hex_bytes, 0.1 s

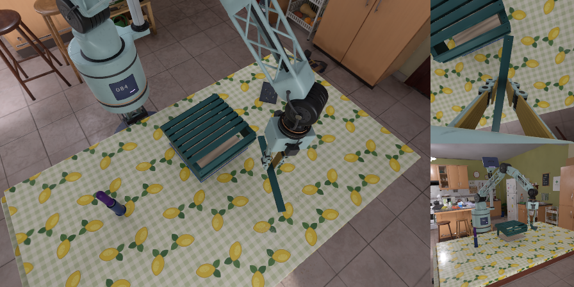R 211 813 381, -6 100 -2, 99 7 14, 25. Base. Camera 1050, 0 87 50, 100 0 0

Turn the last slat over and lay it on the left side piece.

8B175A80F82B8349A2FF8800800800
